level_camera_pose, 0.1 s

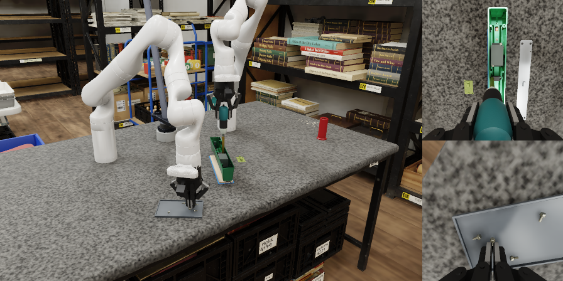R -61 599 970, 3 99 10, -97 0 23, 2. L 51 402 1290, 0 100 0, -99 0 -15, 37. Camera 628, 0 37 93, 100 -1 0
R485650493503599510403500523002 L513600573500600500401500485037

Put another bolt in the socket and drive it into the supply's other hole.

R485650493502599510403500523000 L512600573500600500401501485027
